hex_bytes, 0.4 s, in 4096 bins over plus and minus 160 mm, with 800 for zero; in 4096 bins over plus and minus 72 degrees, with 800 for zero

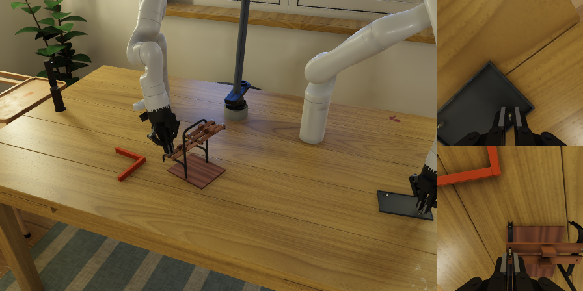R -171 713 1036, 16 98 -14, 63 1 78, 6. L 594 777 821, 0 100 0, 53 0 -85, 10. Camera 814, 0 57 82, 100 1 0

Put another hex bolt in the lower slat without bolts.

7FF801800800800800FFA8047FB84D800800800E1F
